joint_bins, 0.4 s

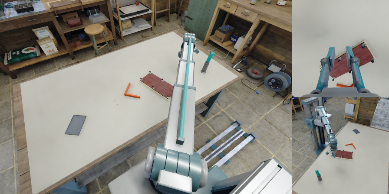R joints 47 89 174 174 0 -88 63, 607 -586 163, -1 1 -100, -94 34 1, 26. Torso joints 680. Base. Camera 18 130 902, 51 -33 -79, -54 -84 0

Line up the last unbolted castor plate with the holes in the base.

108 119 109 109 127 138 219 68 128 128 128 128
